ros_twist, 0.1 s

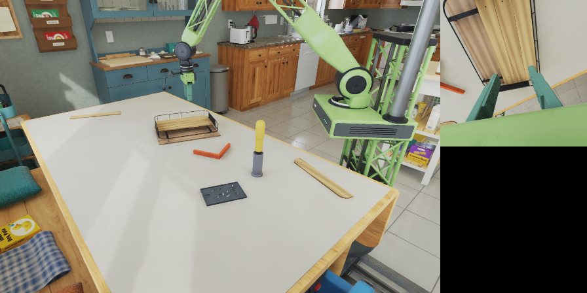R 833 -107 172, 0 -1 -100, 43 -90 1, 56. Base. Camera 526 1240 600, 9 -88 -47, -99 -10 -1

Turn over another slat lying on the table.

twist: {linear: {x: 0.000, y: 0.000, z: 0.000}, angular: {x: 0.00, y: 0.00, z: 0.00}}
gripper: {position: 0.056}
cmd_vel: {linear: {x: 0.152, y: -0.154}, angular: {z: 0.08}}
